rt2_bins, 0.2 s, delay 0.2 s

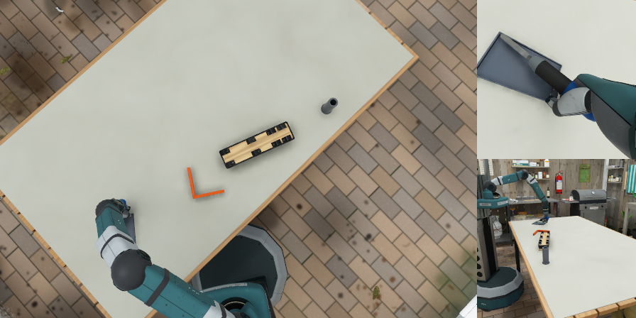R 463 340 21, -20 -50 -84, 37 76 -54, 0, tips 36 63 102, 19 35 71, 5 36 68. Base. Camera 432 -85 1386, 11 -3 -99, -22 -98 1

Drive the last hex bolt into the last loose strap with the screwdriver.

0 127 129 128 128 128 128 255 128 128 128 128 128 128 128 128 128 128 128 128
